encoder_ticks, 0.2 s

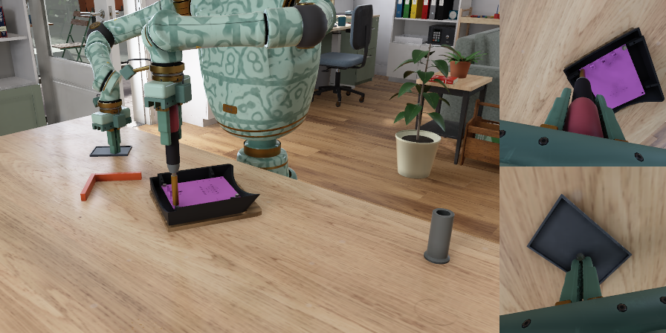R joints 76 50 -96 110 -139 87 122, 422 -230 775, 0 0 -100, -99 -11 0, 4. L joints 100 37 -92 77 -123 107 -64, 586 246 959, 1 0 -100, -94 -34 -1, 34. Torso joints 292. Base. Camera 1223 1035 1284, -69 -62 -37, -66 75 0
2907,2618,955,3298,471,3035,3442,4,3188,2470,997,2919,649,3262,1317,34,292,0,0,2048

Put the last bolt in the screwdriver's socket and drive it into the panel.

2908,2618,955,3296,472,3036,3441,0,3179,2472,1000,2917,653,3253,1316,24,291,0,0,2048
